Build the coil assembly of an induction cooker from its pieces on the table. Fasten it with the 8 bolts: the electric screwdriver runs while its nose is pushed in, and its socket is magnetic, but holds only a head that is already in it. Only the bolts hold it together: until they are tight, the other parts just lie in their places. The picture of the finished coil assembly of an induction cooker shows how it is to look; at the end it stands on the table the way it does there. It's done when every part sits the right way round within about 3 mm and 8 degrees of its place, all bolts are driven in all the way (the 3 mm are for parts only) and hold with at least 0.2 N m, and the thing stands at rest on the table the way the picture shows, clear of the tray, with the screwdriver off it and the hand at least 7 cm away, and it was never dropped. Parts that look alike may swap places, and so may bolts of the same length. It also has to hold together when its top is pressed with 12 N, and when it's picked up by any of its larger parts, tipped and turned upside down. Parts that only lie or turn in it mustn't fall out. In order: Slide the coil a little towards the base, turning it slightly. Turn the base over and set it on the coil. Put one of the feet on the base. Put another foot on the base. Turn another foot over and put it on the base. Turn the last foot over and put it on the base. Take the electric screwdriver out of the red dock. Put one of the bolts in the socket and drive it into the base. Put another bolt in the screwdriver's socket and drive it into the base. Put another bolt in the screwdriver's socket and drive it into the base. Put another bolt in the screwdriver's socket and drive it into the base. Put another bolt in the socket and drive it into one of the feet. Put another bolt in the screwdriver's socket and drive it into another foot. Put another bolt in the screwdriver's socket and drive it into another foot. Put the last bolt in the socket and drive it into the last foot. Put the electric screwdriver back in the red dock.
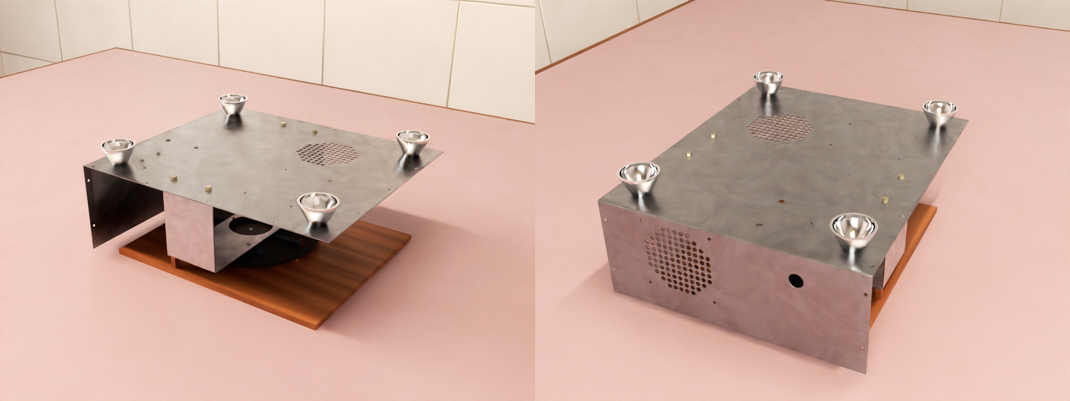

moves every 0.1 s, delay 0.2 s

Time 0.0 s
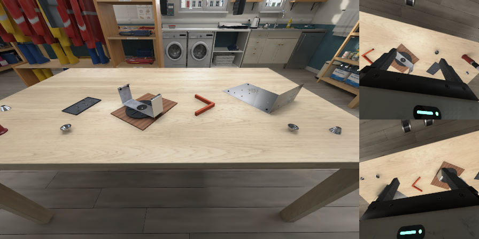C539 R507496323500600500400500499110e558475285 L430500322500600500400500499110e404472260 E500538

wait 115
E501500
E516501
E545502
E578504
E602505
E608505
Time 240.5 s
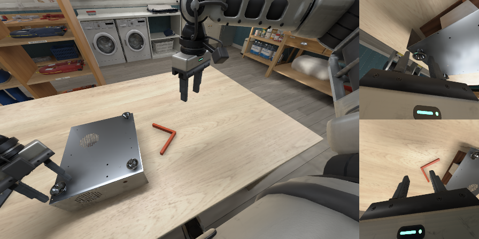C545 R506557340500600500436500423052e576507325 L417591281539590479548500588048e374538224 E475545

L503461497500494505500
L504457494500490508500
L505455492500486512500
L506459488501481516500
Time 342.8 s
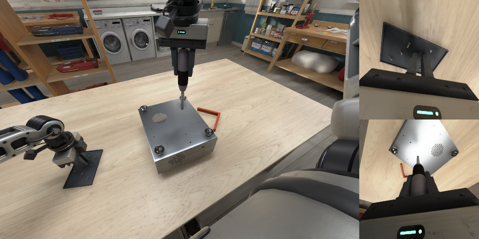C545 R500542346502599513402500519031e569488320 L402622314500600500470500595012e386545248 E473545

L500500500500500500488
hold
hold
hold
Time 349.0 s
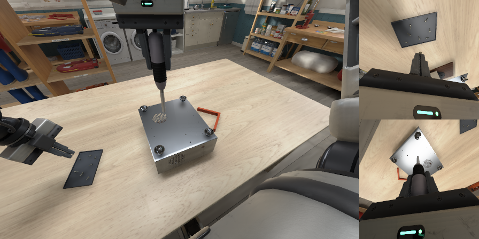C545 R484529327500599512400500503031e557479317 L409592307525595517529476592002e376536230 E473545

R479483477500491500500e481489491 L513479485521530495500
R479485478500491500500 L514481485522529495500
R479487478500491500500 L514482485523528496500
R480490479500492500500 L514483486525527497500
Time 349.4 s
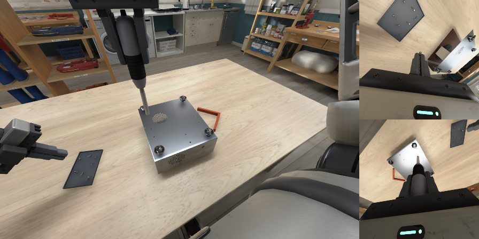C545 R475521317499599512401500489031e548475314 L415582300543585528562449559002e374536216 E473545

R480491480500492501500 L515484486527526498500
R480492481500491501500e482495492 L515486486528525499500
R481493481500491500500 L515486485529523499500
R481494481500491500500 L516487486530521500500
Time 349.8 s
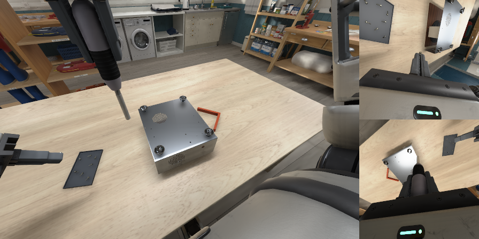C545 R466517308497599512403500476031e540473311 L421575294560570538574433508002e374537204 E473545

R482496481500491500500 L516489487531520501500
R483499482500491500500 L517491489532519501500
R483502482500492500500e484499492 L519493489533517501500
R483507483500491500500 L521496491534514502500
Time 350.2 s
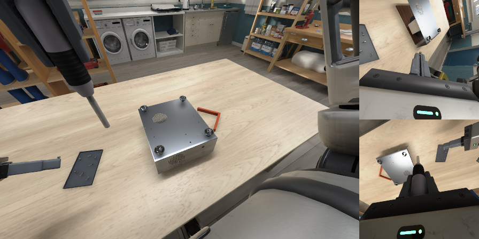C545 R458515299496599512407500463031e531471307 L428569288573551545568442456002e375537194 E473545

R484512484500491501500 L522497493535512503500
R486518486500492500500 L524500497532511503500
R488522489500494500500 L526503500528508502500e500512507
R491522492500495500500 L524505503521505501500
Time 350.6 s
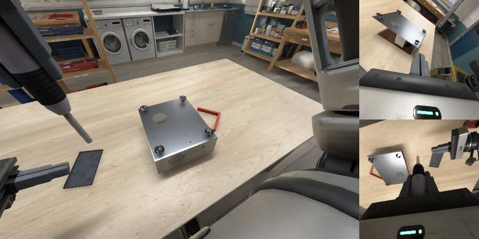C545 R451519292494599511413500451031e524472305 L437567285581529550557476421002e377538188 E473545

R495520495e494503501 L520505504513503502500
R498515497500499500500 L515503504506502501500
R500508499 L509502503
R501503500 L504501502
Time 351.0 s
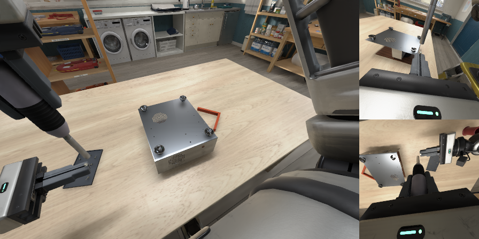C545 R447529289493599511416501446031e520474305 L447569286585518550551499414002e377543192 E473545

hold
R500499500 L500499500
hold
hold
hold
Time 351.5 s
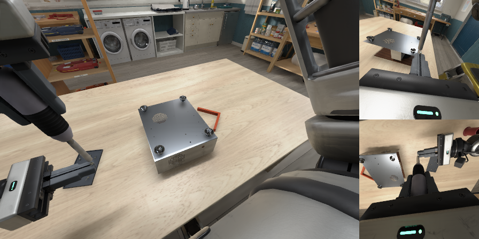C545 R447530289493599511416500446031e519475306 L449569287585517550551500414002e377545194 E473545

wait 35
R500500498
R500501496
R500501497
R500501499
R501502500
R501502500
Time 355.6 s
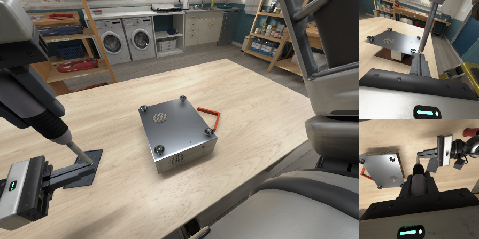C545 R447531288493599511416501446031e519475306 L449569287585517550551500414002e377545194 E473545

R499502500
hold
hold
R501500499
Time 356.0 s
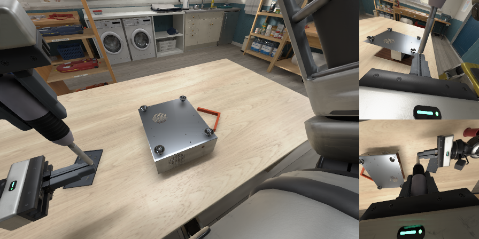C545 R447532288493599511416500446031e519475306 L449569287585517550551500414002e377545194 E473545

hold
R502500500
R501500501
hold
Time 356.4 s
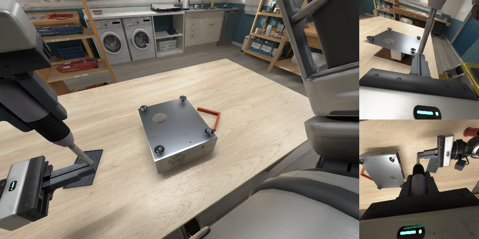C545 R447533288493599511416501446031e519475306 L449569287585517550551500414002e377545194 E473545

R499500501
R498500501
R499499500
R500499499501502501500
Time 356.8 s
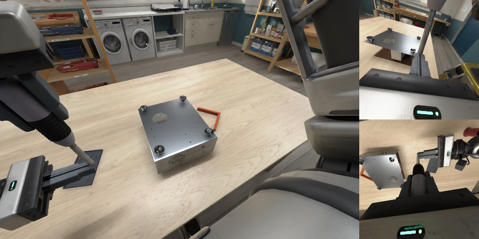C545 R448533288493599511416500446031e519475306 L449569287585517550551500414002e377545194 E473545

R500498499501509501500
R500499500500516501500
R500499501500519501500
R501499501500519500500e499493491
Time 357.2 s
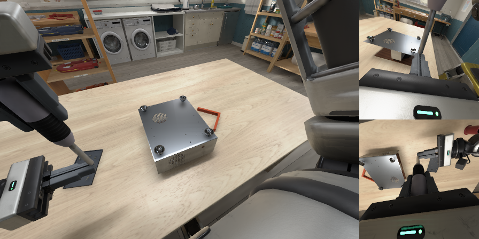C545 R447533288494599512413501451031e518475306 L449569287585517550551500414002e377545194 E473545

R501499500500519500500
R501499500501520501500
R501499500501520501500
R501499500500519500500
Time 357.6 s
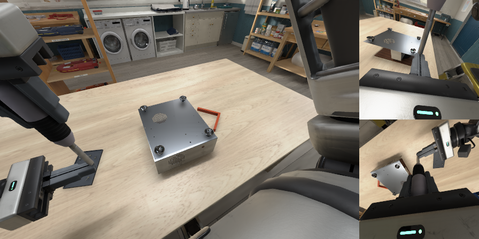C545 R448533288498599512403501478031e518473302 L449569287585517550551500414001e377545194 E473545

R500499500500519500500
R501499500501519500500e498495490
R501498500501519501500
R502498500500519501500
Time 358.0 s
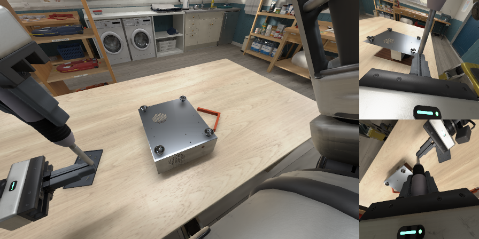C545 R448533288501599513400500507031e517471299 L449569287585517550551500414002e377545194 E473545

R501499500500519500500
R501499499501520500500e496502500
R501499499501520500500
R501499501500517500500
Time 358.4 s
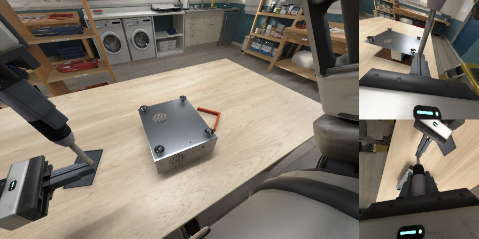C545 R449533288505599512407500536031e516469296 L449569287585517550551500414002e377545194 E473545

hold
R500499500500499500500
R500500500500495500500
R500500500500495500500
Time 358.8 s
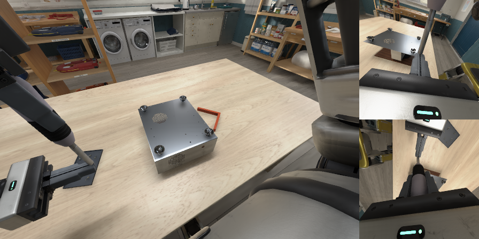C545 R449533288507599511417500556031e515470297 L449569287585517550551500414001e377545194 E473545

R500500500500495500500
R500500500500496500500
hold
R500500500
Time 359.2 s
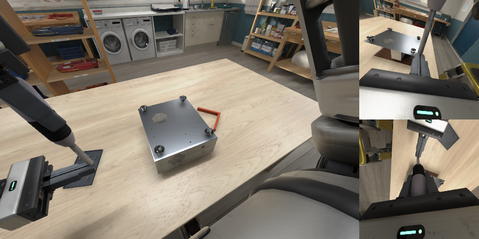C545 R449533288506599511414500550031e516470297 L449569287585517550551500414001e377545194 E473545

hold
hold
hold
hold
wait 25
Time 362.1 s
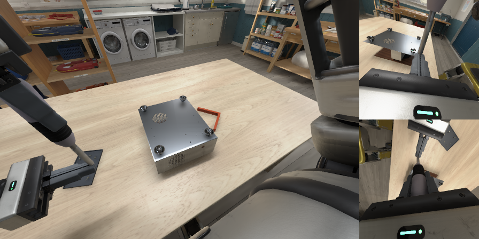C545 R449533288506599511413500549031e515471298 L449569287585517550551500414001e377545194 E473545

hold
hold
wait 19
L500500500501500500514
L500501500500500500511
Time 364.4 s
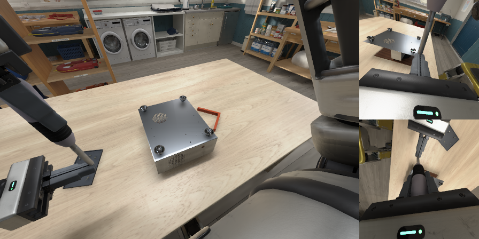C545 R449533288506599511413500549031e515471298 L449569287585517550551500414001e377545194 E473545

hold
R500498500 L499499499
R500496500 L496498497
R501492502 L489497496499500503500
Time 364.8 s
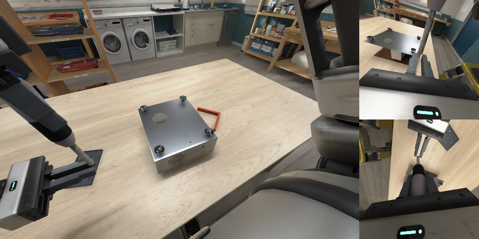C545 R449533288506599511413500549031e515471298 L449570287585517550551500414012e377545194 E473545

R503487506 L480495495498500506500
R506484514 L472495498495501511500
R510484523500501500500 L465497503491501517500
R514490533500503500500e517499510 L463503510488501523500
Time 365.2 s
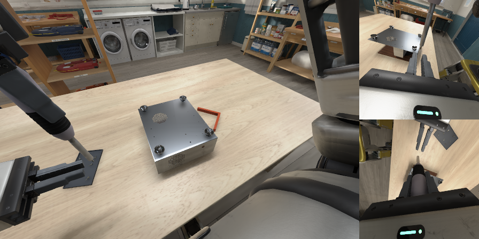C545 R450529290506599511413500549031e517470298 L442568285584524549551501414012e377541191 E473545

R518497539500503500500 L465509516486501528500
R519505542500502500500 L468517522485501530500
R518513545500502500500 L470524526485501530500
R516518544501503500500 L473529527485501529500
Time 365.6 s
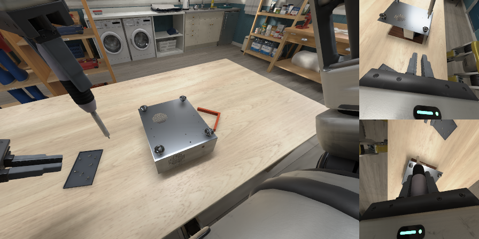C545 R456526305506599511414500552031e524470303 L427570290569561540548503413012e375537195 E473545

R516521541e514510516 L476533526485501528500
R516523538500502500500 L479537523486502526500
R515525536500502500500 L481540522487502524500
R513527531500502500500 L484544519488502521500
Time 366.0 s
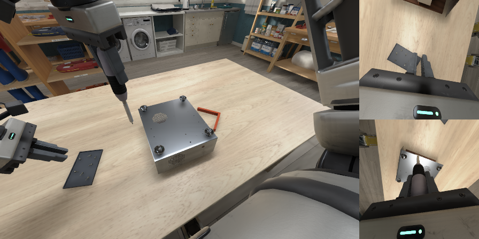C545 R464535324507599511416500554031e531475311 L415583302537590522546503411012e374539218 E473545

R510528525 L486547516490502518500
R506527519500501500500 L490547511492502514500e514509530
R504526513500501500500 L494544507494502510500
R504524507e499507505 L498536504497501507500
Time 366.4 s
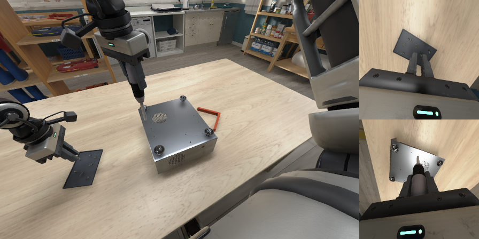C545 R469547337507599511418500557031e535481318 L407602310509600505543501410012e380542237 E473545

R503520503 L500528501
R501514501 L501519500499500501500
R500508500 L501511500
R500504500 L501506500
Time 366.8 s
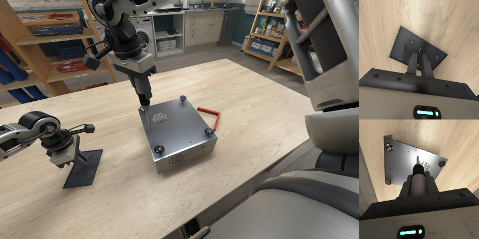C545 R470557340507599511418500557031e535485321 L406616311500600500542500409012e384546244 E473545

hold
hold
hold
hold
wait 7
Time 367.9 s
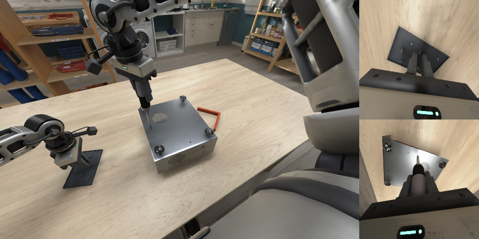C545 R470559340507599511418500557031e535486322 L406618311500600500542500409012e385548245 E473545

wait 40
R501499500
R502500501
R501501501
hold
R500501500
R500501500
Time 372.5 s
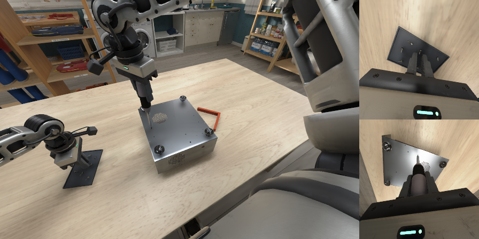C545 R470560340507599511418500557031e535486322 L406618311500600500542500409012e385548244 E473545

hold
R500501500
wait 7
R500500499
R499500499
hold
R498500500
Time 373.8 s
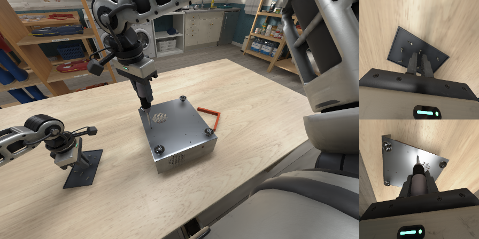C545 R470560340507599511418500557031e535486322 L406618311500600500542500409012e385548245 E473545

R498500499500500500500
hold
R500500498
hold
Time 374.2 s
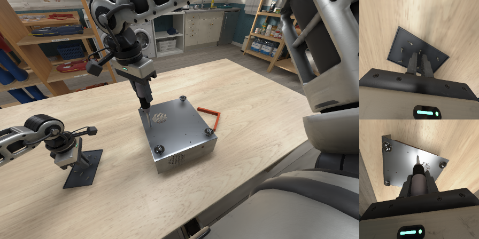C545 R470560340508599511418500557031e534486322 L406618311500600500542500409012e385548245 E473545

R501500500
R502499501
R501499501
R500499502
